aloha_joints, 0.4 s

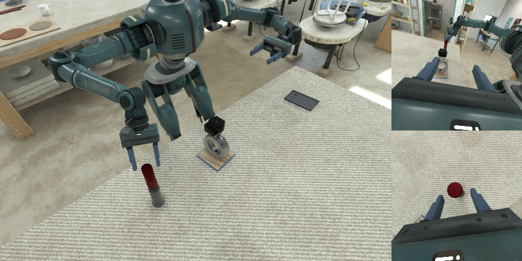R joints 122 75 -124 100 -107 68 -124, 512 -477 219, 44 -23 -87, -47 -88 0, 63. L joints 53 64 -51 106 -26 55 -76, 429 133 317, 0 -100 -9, -100 0 0, 80. Torso joints 361. Base. Camera 976 -605 836, -56 40 -73, 62 78 -5
[0.927, 1.111, -0.896, 1.855, -0.456, 0.967, -1.321, 0.72, 2.134, 1.310, -2.164, 1.750, -1.871, 1.184, -2.167, 0.57, 0.361, 0.000, 0.000, 0.000]

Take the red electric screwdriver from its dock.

[0.927, 1.111, -0.896, 1.855, -0.456, 0.967, -1.322, 0.72, 2.017, 1.247, -2.182, 1.643, -1.882, 1.046, -2.162, 0.66, 0.361, 0.000, 0.000, 0.000]
